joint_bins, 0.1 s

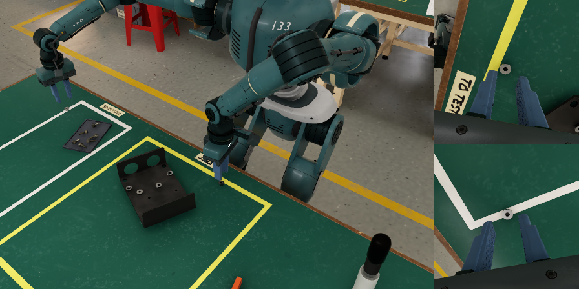R joints 81 88 -100 77 -86 72 -92, 354 -615 58, -1 0 -100, 98 -17 -1, 30. L joints 114 2 -134 118 -84 42 23, 312 24 52, 1 0 -100, 99 16 1, 24. Torso joints 350. Base. Camera 964 535 867, -59 -47 -65, -62 79 -1

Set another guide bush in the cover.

128 128 128 128 128 128 128 70 121 130 129 127 120 132 132 57 128 128 128 128
